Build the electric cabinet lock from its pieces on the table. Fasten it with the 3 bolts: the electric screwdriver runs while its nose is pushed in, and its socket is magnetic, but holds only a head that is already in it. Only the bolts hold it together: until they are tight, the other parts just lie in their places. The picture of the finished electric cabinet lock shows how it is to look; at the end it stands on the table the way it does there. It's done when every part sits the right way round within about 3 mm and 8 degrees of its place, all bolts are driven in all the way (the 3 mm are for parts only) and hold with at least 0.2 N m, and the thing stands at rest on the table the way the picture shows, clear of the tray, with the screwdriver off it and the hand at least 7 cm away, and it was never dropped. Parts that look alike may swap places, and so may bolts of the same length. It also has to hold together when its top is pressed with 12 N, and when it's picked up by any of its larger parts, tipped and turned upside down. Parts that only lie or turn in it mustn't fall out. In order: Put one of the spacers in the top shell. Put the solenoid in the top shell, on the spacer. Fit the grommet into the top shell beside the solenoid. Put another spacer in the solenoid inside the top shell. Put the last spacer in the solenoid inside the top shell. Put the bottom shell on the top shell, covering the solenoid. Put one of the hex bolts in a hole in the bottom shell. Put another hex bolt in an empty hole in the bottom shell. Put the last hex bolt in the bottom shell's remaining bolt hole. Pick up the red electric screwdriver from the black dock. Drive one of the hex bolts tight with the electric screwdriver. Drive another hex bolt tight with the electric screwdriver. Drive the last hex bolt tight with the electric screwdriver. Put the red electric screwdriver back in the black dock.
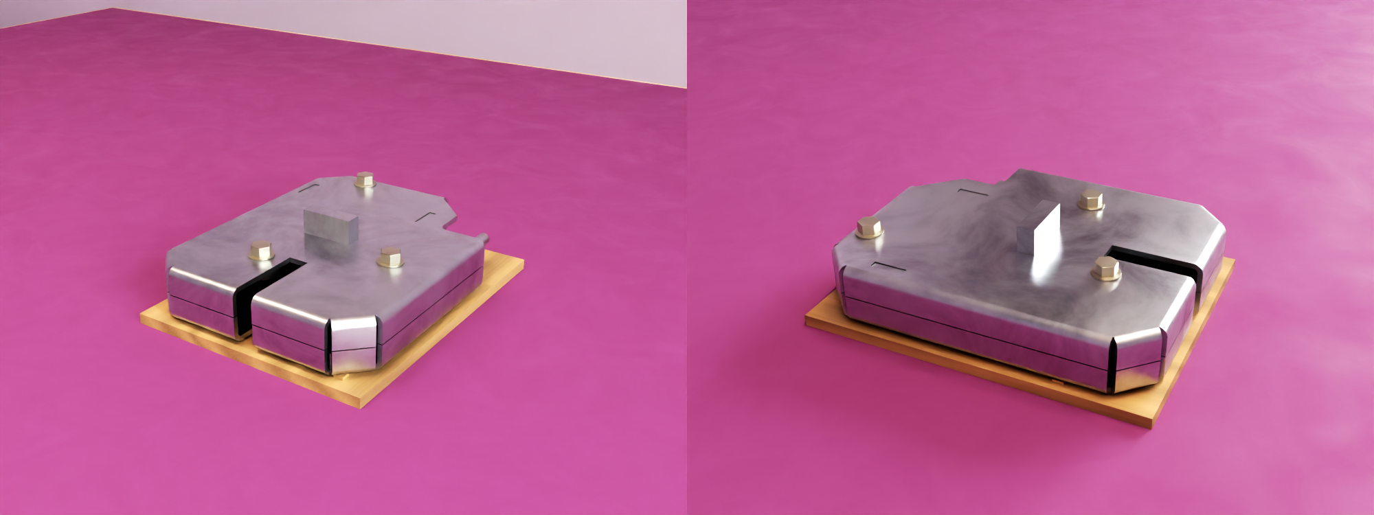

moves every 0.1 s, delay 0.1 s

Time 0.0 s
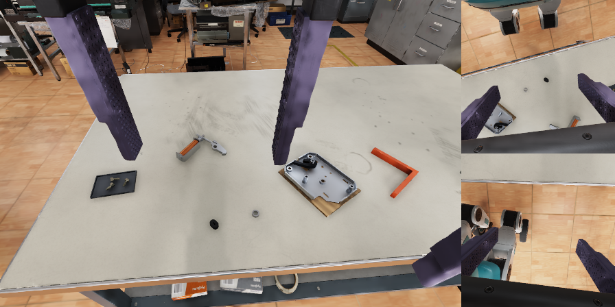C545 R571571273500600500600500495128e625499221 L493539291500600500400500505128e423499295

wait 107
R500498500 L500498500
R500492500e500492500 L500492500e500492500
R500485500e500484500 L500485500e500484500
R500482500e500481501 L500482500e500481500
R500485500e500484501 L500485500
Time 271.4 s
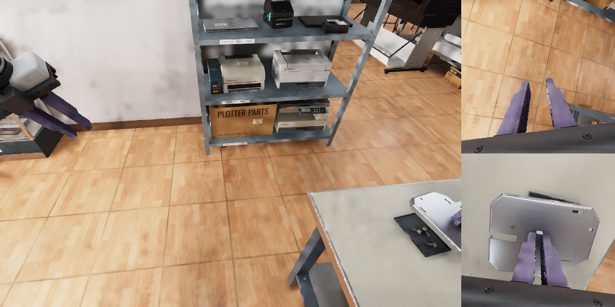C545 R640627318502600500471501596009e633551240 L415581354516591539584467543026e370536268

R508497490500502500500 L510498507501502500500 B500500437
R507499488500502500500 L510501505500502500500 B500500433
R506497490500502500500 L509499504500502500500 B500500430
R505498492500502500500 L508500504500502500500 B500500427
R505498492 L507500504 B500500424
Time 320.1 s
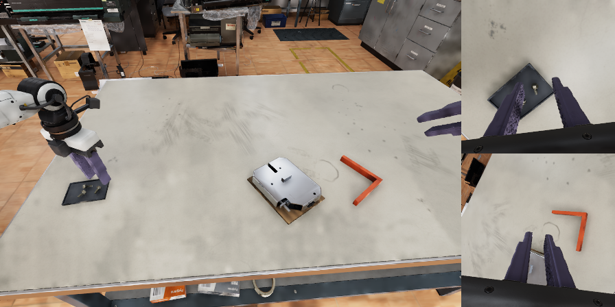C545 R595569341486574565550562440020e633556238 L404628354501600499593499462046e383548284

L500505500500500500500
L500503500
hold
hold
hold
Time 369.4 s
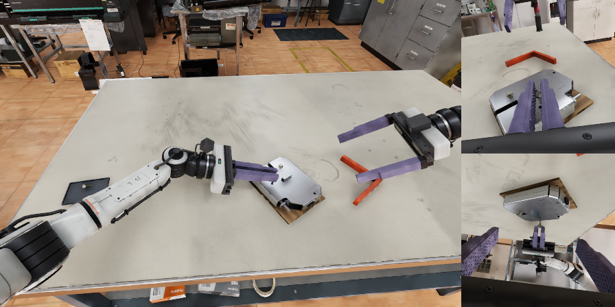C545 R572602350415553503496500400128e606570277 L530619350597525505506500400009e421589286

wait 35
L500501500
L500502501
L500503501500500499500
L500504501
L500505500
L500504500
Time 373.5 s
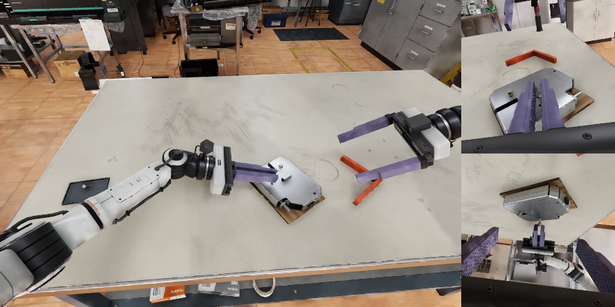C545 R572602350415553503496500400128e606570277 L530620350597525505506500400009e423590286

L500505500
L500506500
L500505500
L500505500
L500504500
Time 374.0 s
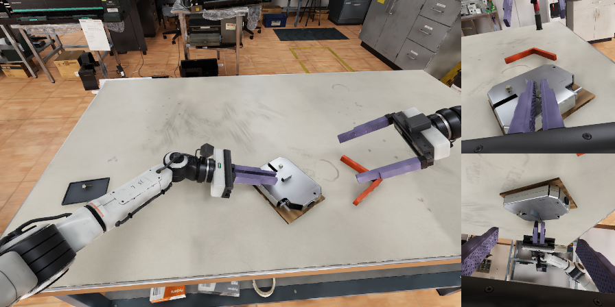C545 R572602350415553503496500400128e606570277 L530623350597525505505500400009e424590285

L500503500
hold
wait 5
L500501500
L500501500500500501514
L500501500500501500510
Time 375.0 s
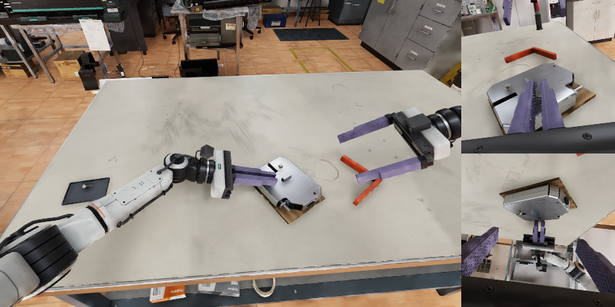C545 R572602350415553503496500400128e606570277 L530624350597524505506500400009e424591285

hold
hold
hold
hold
L500498500
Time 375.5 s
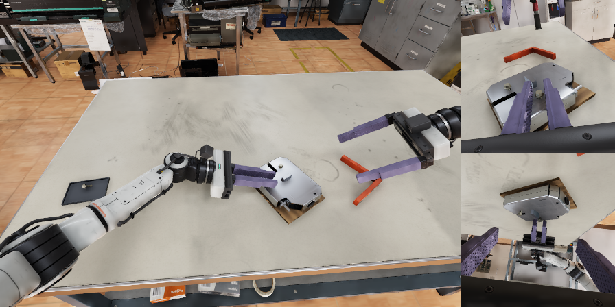C545 R572602350415553503496500400128e606570277 L530624350597524505505500400019e425591286

L500497500
L500493500
L500487500
L500483500
L500482500
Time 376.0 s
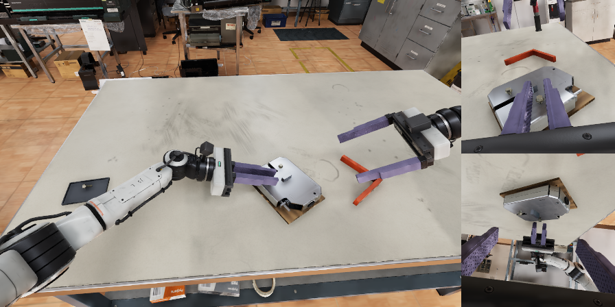C545 R572602350415553503496500400128e606570277 L530621350597524505505500400019e423590286

L500483499
L499487499
L500491500500500500500
hold
hold
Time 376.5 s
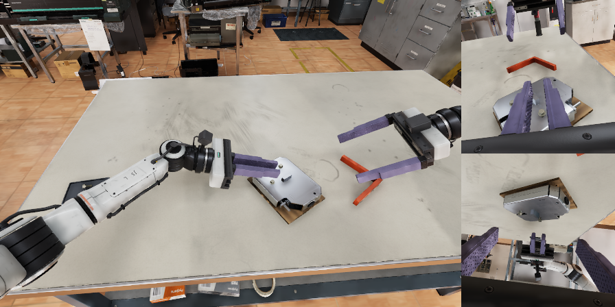C545 R572602350415553503496500400128e606570277 L530613350597525505505500400019e420587287

hold
hold
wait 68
L499500500499499500505
L497500500498499501500
L494500500496499502503
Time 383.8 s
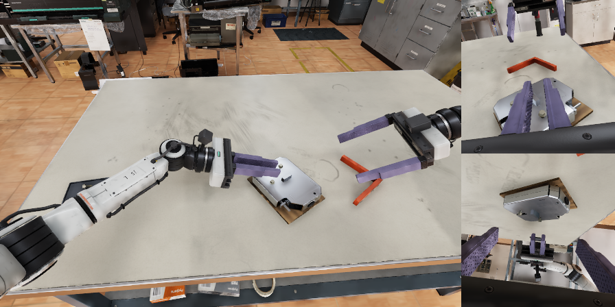C545 R572602350415553503496500400128e606570277 L529613350597525505506499400019e419587287

L490500501493498502500
L486500501490497503500
L482499501488496504500
L479499500486495505504
L477500500484495506500
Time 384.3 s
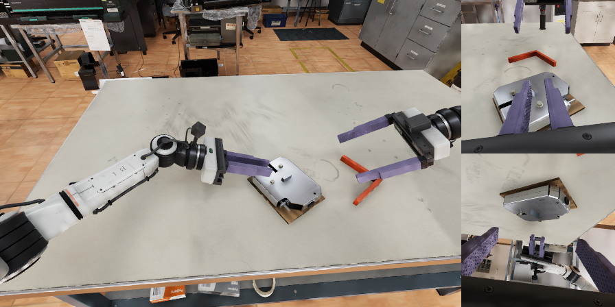C545 R572602350415553503496500400128e606570277 L522612350595532506512482402022e411582288

L476500500483495506506e481481503
L475500500484494505500
L475500501484493505500
L476500501484493506500
L476500500484493506503
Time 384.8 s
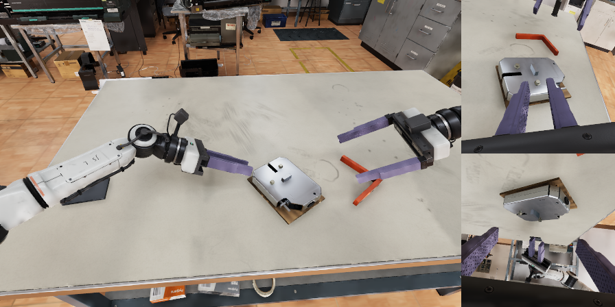C545 R572602350415553503496500400128e606570277 L509613351590542506525457413028e402575288

L476501500485492506500
L476500500485492506500
L476501500485492506500
L476501501485491506504
L476501500485490506500
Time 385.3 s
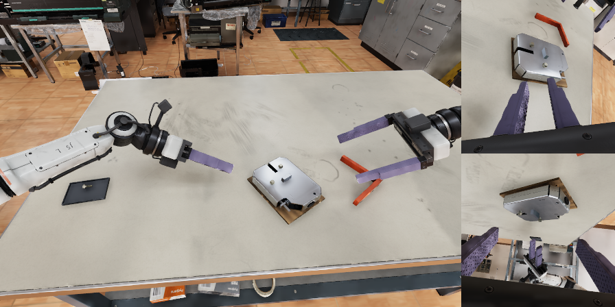C545 R572602350415553503496500400128e606570277 L496613351584554505544439434031e395567288

L476500500486490506500
L475500500486490506500
L475501500486490506503
L475501500487489505500
L475501500487489506500
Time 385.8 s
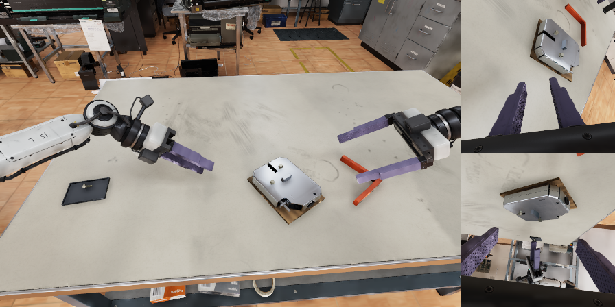C545 R572602350415553503496500400128e606570277 L481613351575566504563430467038e388558286

L476501500487489506500
L476502501488488506504
L475502501488488506500
L475502501488488506500
L475502500488487506500
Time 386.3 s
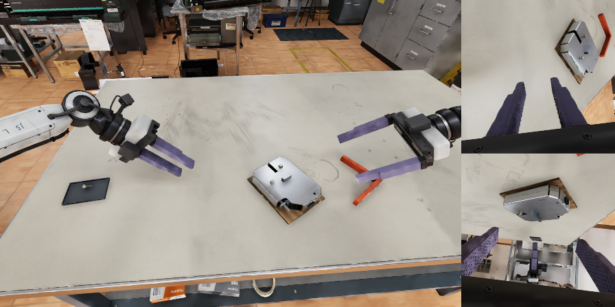C545 R572602350415553503496500400128e606570277 L467614351567575504575433500042e384553284

L475502500489487506504
L475503500489487506500
L475503501489486506500e496489498
L475503501490486507500
L476502500491486507500
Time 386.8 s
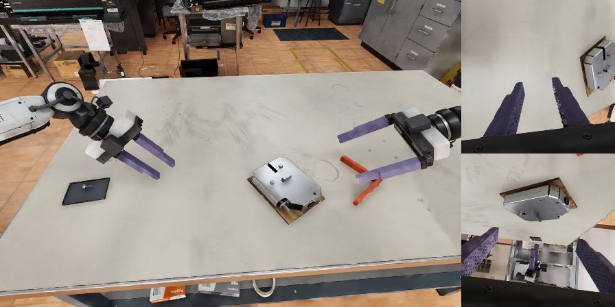C545 R572602350415553503496500400128e606570277 L454615351558582503577444530046e382549283

L476502500491486506500
L475503501491486506500
L474503500491485506500
L474503500492485506500
L475504500492485507500
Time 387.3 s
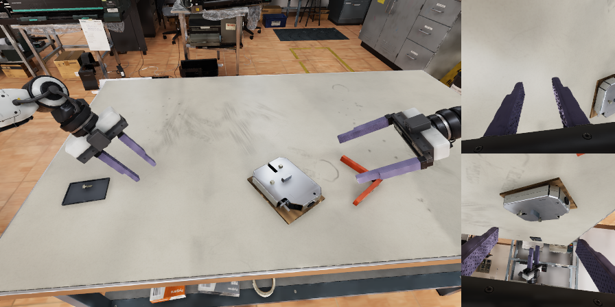C545 R572602350415553503496500400128e606570277 L440616352546589503570461560046e380545281

L475503501492485507500
L475503500493484506500
L475504500494484506500
L475504500494484507500
L475503501494484507500
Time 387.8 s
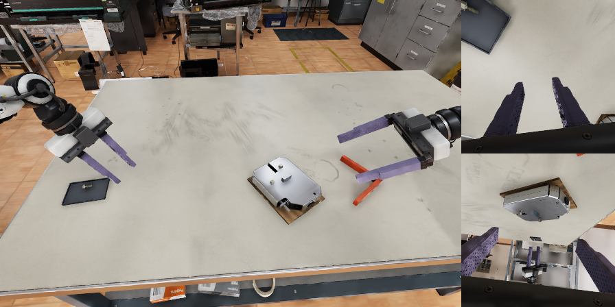C545 R572602350415553503496500400128e606570277 L426618352535594502552479583046e379543280

L474503501495484506500
L474504500495484506500
L475504500495484507500
L475504501496484507500
L475504501497483507500
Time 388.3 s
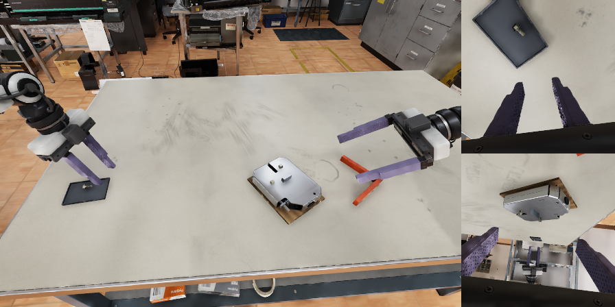C545 R572602350415553503496500400128e606570277 L412620352522598501524493597046e378542280

L474504500497483507500
L475504500497483506500
L475504501498483506500e501495501
Re501500499 L476505501498484507500
L478507500498486506500e501499502
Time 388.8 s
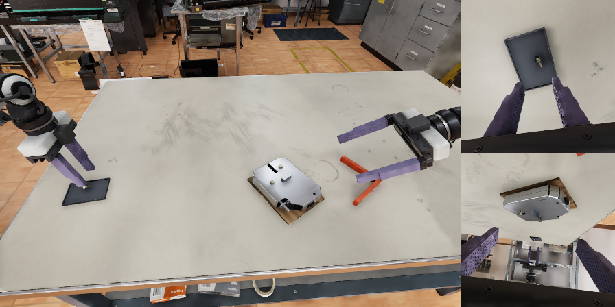C545 R572604350415553503496500400128e606570277 L398624353509600501492500600046e378542279

L481510500499488505500
L486508501500490504500
L491512498499493503500
L495511499
L498509500500499501500
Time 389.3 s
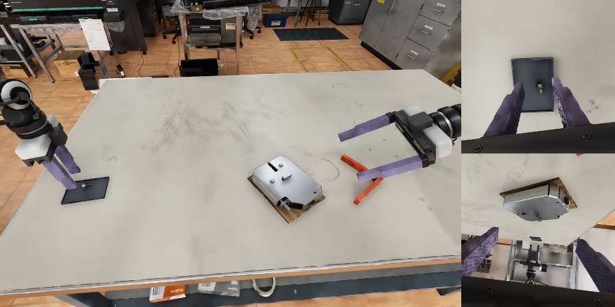C545 R572601351415553503496500400128e606569277 L389626353501600500470500596046e379540281

L499506500
L500503500
hold
hold
hold
hold
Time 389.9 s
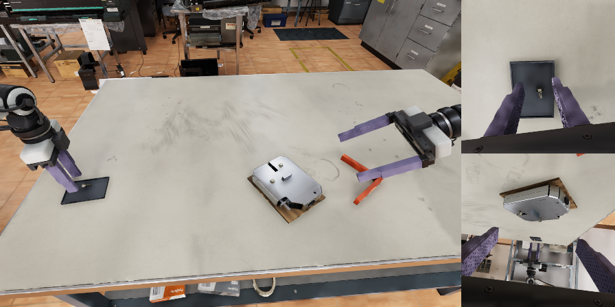C545 R572601350415553503496500400128e606569277 L388629353500600500470500595046e379541281

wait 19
L500500500500500500473
L500501500
L500503500
L500505501
L500508501
L501509501500501500500
L501509501
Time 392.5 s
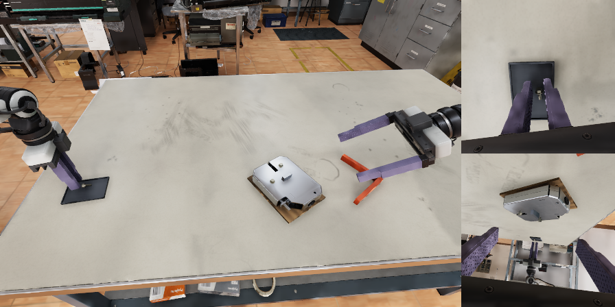C545 R572601350415553503496500400128e606569277 L388632353500600500470500595019e380543282

L500508501
L500505500
L500503500
L500501500
hold
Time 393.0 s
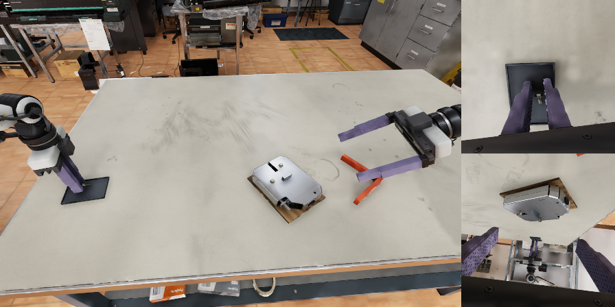C545 R572601350415553503496500400128e606569277 L388635353500600500470500596019e381544282

L500500500500501500481
L500500500
hold
hold
hold
hold
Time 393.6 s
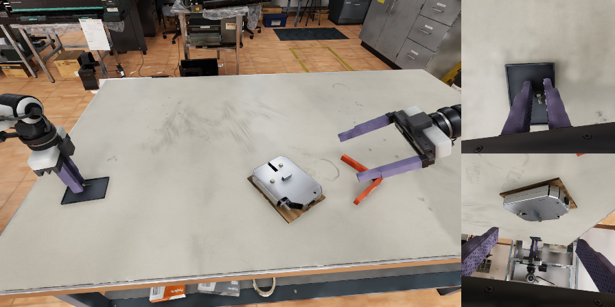C545 R572601350415553503496500400128e606569277 L388635353500600500471500596019e381544282

hold
hold
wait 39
R500500499501500500500 L500498500
R499500499503499499500 L500496500
R499499499506498498500 L500492500
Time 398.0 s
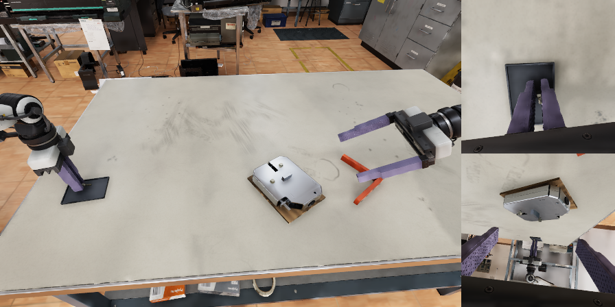C545 R572601350416553504497502400128e607570276 L388634353500600500471500596010e381543282

R499499498508496498500 L501487500
R498499497511495497500 L504484500501502499500
R498499496514494496500 L508483500501504498500
R497498495515493496500 L514485499501507497500
R497498496516492496500 L520488499501510496500
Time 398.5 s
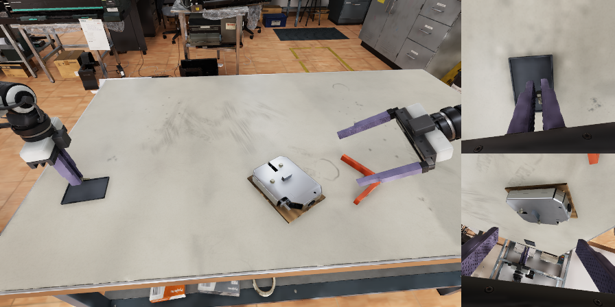C545 R571600348419558508508525403128e610573270 L392626353503600501477499597010e379540280

R497499496516492496500 L525493499502513495500
R497499496516492495500 L529496499503515494500
R497498495515492495500 L532498498504516493500
R497498495515492495500 L533498497504517493500
R497499496515492494500 L533496498505517494500
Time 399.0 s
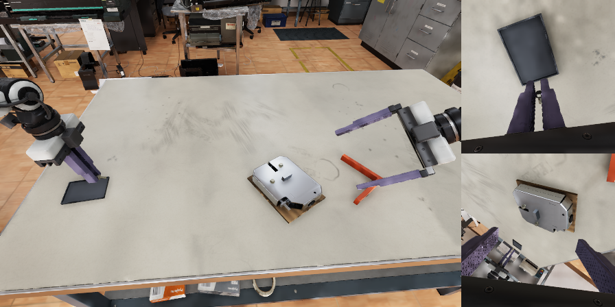C545 R569600346423562513524548416128e613576265 L406624352513599505503495600010e377540279

R497499495515491494500 L533495498505516494500
R497498495515491494500 L532495498506516494500
R497499495514491494500 L532495498506517494500
R497499495514491494500 L532495498506516494500e500498501
R497499496514491493500e506500490 L533495499507516494500
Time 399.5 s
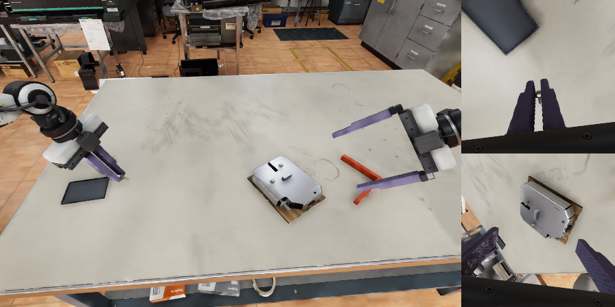C545 R568599344428566519544566439128e615577259 L425621351526596509533483593010e377541278

R497499495514491493500 L533494499508516495500e501502501
R497498495514490493500 L533494498508516495500
R497500496514490493500 L533496497508515495500
R498498496514490493500 L533495499508515495500
R497499495513490492500 L532496498509515495500
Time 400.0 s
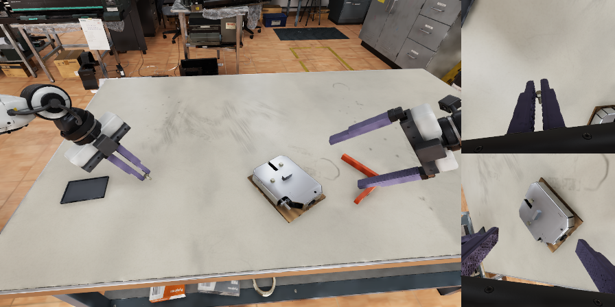C545 R566598341433570526562571468128e618578254 L443617350538591513557465575010e377541278

R497499495513490492500 L532496498509515495500
R497500495513490492500 L531495498510515496500
R497500496512490492500 L532495498510515496500
R498499496512490491500 L533496498511514496500
R497499495512490491500 L532497498511514496500
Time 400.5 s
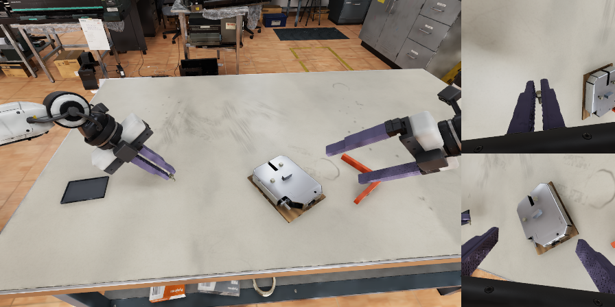C545 R564597339439573531577564499128e620578250 L461615348550585517572449548010e379544281

R497499495512490491500 L531496498511514496500
R498499495512489491500 L531496498512513496500
R498500496511489491500 L532497498512513496500
R497499496511489491500 L532497498512513496500e508504507
R497500495511489490500 L532498498513513497500
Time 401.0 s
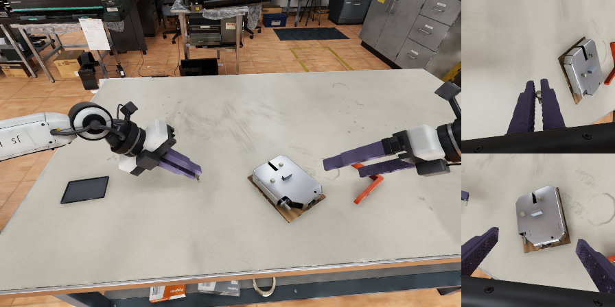C545 R563597336446576536584546529128e622577247 L479613347561577520576436515010e383548284

R498500495511489490500 L532498498513512497500
R497500496511489490500 L532498498513512496500
R497499495510489490500 L532497498514512496500
R497499495509490490500 L531497498514511497500
R498499495509490490500 L532498497514510497500
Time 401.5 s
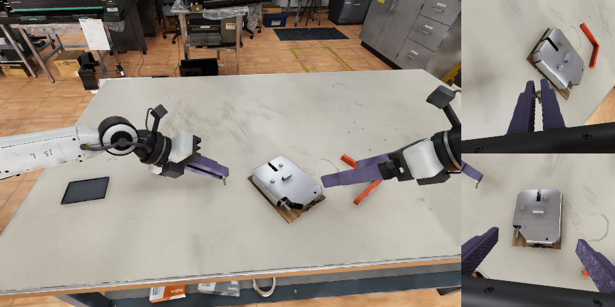C545 R561597333453578541582520554128e624575244 L497613346571567523571432480010e388553288

R498500496508490491500 L532498498515510497500
R498500497507492493500 L532499498515510498500
R499500498505495495500 L531499499515510498500
R500500498503497496500 L532499498515510497500
R499500499501498498500 L532499498516509497500e517507508
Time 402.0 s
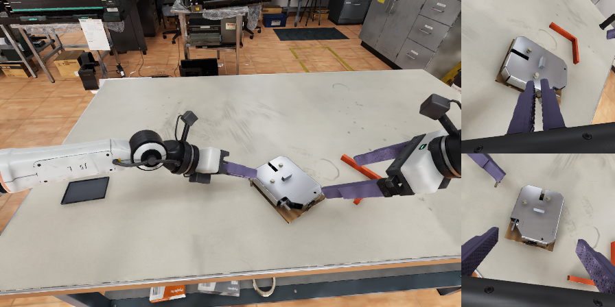C545 R560597331458579545574501567128e625573242 L515612345578556526560440448010e396558292

L531499498516508498500
L531499497516508498500
L531500497516508498500
L531499498517507498500
L531499498517507498500
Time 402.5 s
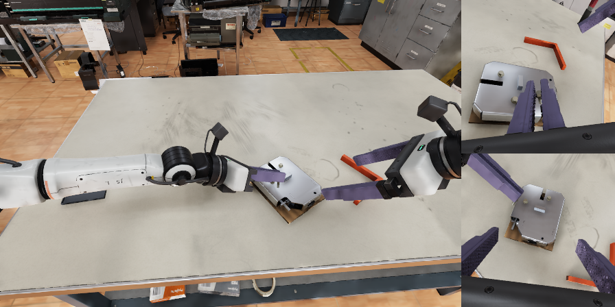C545 R560597331459579545574500568128e625573242 L533612343585544528547458422010e407564296

L531499498517506498500
L531499498517506498500
L530500498516505498500
L528502498515505498500
L523505499514504498500
